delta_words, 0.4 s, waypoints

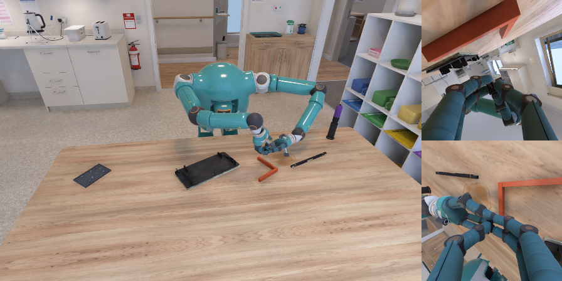R 271 708 1005, 37 86 36, -69 51 -51, 1, tips 0 -9 145, 12 10 147, -12 7 147. L 288 731 1017, -81 6 -58, 50 -45 -74, 4, tips 0 12 145, 12 -8 146, -12 -11 147. Base. Camera 1586, 0 55 84, 100 0 0

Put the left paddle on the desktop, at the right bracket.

R right 1 up 1 tipaway 0 close 1t500504498i500495498m500495499 L right 0 open 1t500500501i500499500m500499500 B500500500
